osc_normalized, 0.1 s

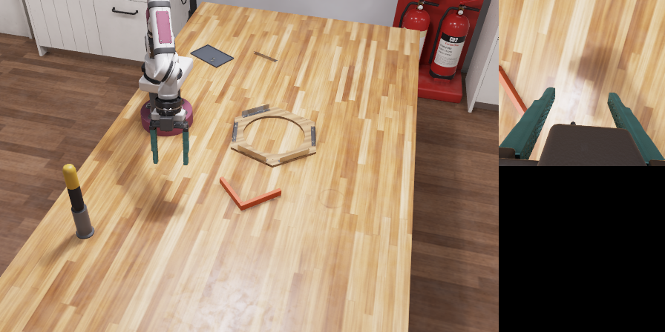R 147 -336 145, 6 -25 -97, -99 -17 -2, 70. Camera 603 -1361 1107, -17 73 -66, 97 25 2

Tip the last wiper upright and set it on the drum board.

[0.077, 0.117, -0.012, 0.015, -0.004, 0.063, -0.74]
